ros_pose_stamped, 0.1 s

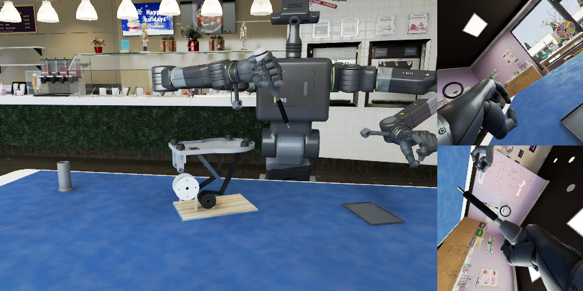R 601 -61 375, 94 31 -15, -26 92 28, 0, tips 36 63 103, 20 36 71, 6 34 71, -9 30 66, -21 29 65. L 489 338 142, 70 11 -71, -70 -10 -71, 3, tips 18 -34 107, 19 -60 108, 6 -44 74, -10 -40 66, -22 -39 60. Base. Camera 1491 -44 381, -97 -17 -20, -18 98 -1
right_pose: {position: {x: 0.6012, y: -0.0607, z: 0.3754}, orientation: {x: -0.011, y: 0.759, z: 0.194, w: 0.622}}
right_gripper: {position: 0.0000}
right_thumb: {thumb_x: 0.0356, thumb_y: 0.0632, thumb_z: 0.1028}
right_index: {index_x: 0.0198, index_y: 0.0355, index_z: 0.0711}
right_middle: {middle_x: 0.0059, middle_y: 0.0340, middle_z: 0.0708}
right_ring: {ring_x: -0.0090, ring_y: 0.0298, ring_z: 0.0658}
right_little: {little_x: -0.0211, little_y: 0.0286, little_z: 0.0652}
left_pose: {position: {x: 0.4886, y: 0.3381, z: 0.1417}, orientation: {x: -0.699, y: 0.603, z: -0.247, w: 0.293}}
left_gripper: {position: 0.0026}
left_thumb: {thumb_x: 0.0178, thumb_y: -0.0343, thumb_z: 0.1067}
left_index: {index_x: 0.0186, index_y: -0.0602, index_z: 0.1081}
left_middle: {middle_x: 0.0061, middle_y: -0.0437, middle_z: 0.0739}
left_ring: {ring_x: -0.0100, ring_y: -0.0403, ring_z: 0.0658}
left_little: {little_x: -0.0216, little_y: -0.0391, little_z: 0.0599}
base: {forward: 0.0000, left: 0.0000, turn_left: 0.000}

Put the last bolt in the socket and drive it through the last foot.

right_pose: {position: {x: 0.6062, y: -0.1074, z: 0.4037}, orientation: {x: -0.093, y: 0.746, z: 0.194, w: 0.630}}
right_thumb: {thumb_x: 0.0343, thumb_y: 0.0654, thumb_z: 0.1017}
right_index: {index_x: 0.0214, index_y: 0.0455, index_z: 0.0551}
right_middle: {middle_x: 0.0049, middle_y: 0.0430, middle_z: 0.0577}
right_ring: {ring_x: -0.0109, ring_y: 0.0439, ring_z: 0.0542}
right_little: {little_x: -0.0216, little_y: 0.0405, little_z: 0.0472}
left_pose: {position: {x: 0.4885, y: 0.3379, z: 0.1417}, orientation: {x: -0.699, y: 0.603, z: -0.247, w: 0.292}}
left_gripper: {position: 0.0028}
left_thumb: {thumb_x: 0.0178, thumb_y: -0.0341, thumb_z: 0.1066}
left_index: {index_x: 0.0186, index_y: -0.0599, index_z: 0.1080}
left_middle: {middle_x: 0.0060, middle_y: -0.0438, middle_z: 0.0741}
left_ring: {ring_x: -0.0100, ring_y: -0.0402, ring_z: 0.0657}
left_little: {little_x: -0.0215, little_y: -0.0392, little_z: 0.0600}
base: {forward: 0.0000, left: -0.0002, turn_left: 0.000}
